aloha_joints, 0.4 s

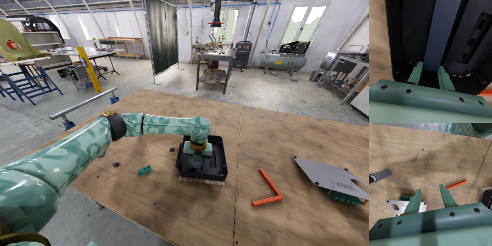R joints 87 74 -65 118 138 -128 70, 421 -358 224, 0 0 -100, -34 94 0, 46. L joints 86 27 -90 91 114 -102 -69, 495 104 63, -9 -2 -100, 25 -97 -1, 38. Torso joints 267. Base. Head 22 38. Camera 176 32 555, 73 30 -61, 37 -93 0
[1.501, 0.463, -1.579, 1.589, 1.984, -1.779, -1.206, 0.35, 1.515, 1.286, -1.132, 2.067, 2.411, -2.236, 1.224, 0.42, 0.267, 0.000, 0.000, 0.000, 0.382, 0.657]

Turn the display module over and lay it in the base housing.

[1.492, 0.461, -1.580, 1.580, 1.976, -1.774, -1.213, 0.26, 1.515, 1.286, -1.133, 2.067, 2.411, -2.236, 1.224, 0.42, 0.267, 0.000, 0.000, 0.000, 0.379, 0.657]
